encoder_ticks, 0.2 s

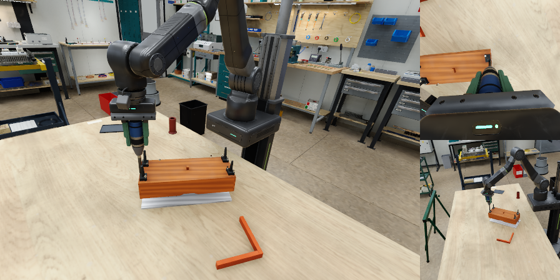R joints -12 45 75 0 60 -44, 616 54 245, 0 1 -100, 83 -55 0, 37. Torso joints 533. Base. Camera 857 570 552, -64 -61 -48, -71 70 7
1910,2559,2905,2051,2727,1543,37,533,0,0,2048

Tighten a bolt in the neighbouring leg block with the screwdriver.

1910,2562,2906,2049,2725,1544,27,533,0,0,2048
